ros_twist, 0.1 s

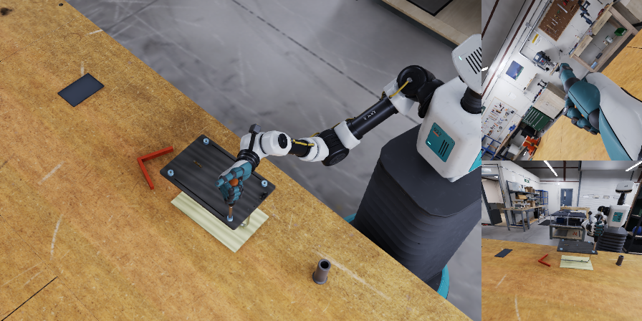R 702 -128 375, 28 96 8, 96 -29 6, 0, tips 54 100 78, 22 32 65, 5 28 62, -11 29 65, -28 37 70. Base. Camera 1193 520 1703, -35 -47 -81, -84 54 5

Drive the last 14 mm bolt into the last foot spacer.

twist: {linear: {x: 0.000, y: 0.001, z: -0.013}, angular: {x: 0.00, y: 0.00, z: 0.00}}
gripper: {position: 0.000}
thumb: {thumb_x: 0.000, thumb_y: 0.000, thumb_z: 0.000}
index: {index_x: 0.000, index_y: 0.000, index_z: 0.000}
middle: {middle_x: 0.000, middle_y: 0.000, middle_z: 0.000}
ring: {ring_x: 0.000, ring_y: 0.000, ring_z: 0.000}
little: {little_x: 0.000, little_y: 0.000, little_z: 0.000}
cmd_vel: {linear: {x: 0.000, y: 0.000}, angular: {z: 0.00}}
